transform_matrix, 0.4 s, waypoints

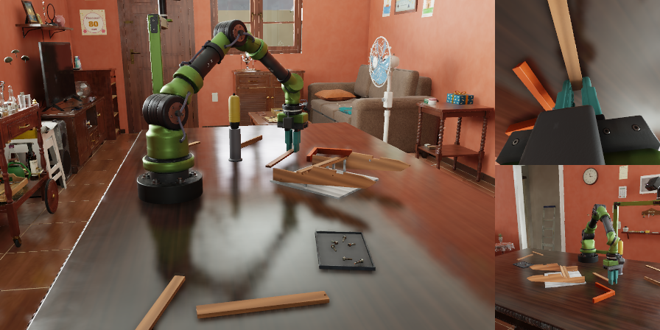R 404 333 29, 3 4 -100, -81 59 0, 17. Camera 73 -1130 382, 11 96 -27, 99 -12 -2
matrix: -0.592 -0.806 0.025 0.404 -0.805 0.592 0.035 0.333 -0.043 0.001 -0.999 0.029; gripper: 0.017

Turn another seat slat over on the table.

matrix: -0.318 -0.938 0.139 0.382 -0.851 0.347 0.394 0.361 -0.417 0.007 -0.909 0.121; gripper: 0.000
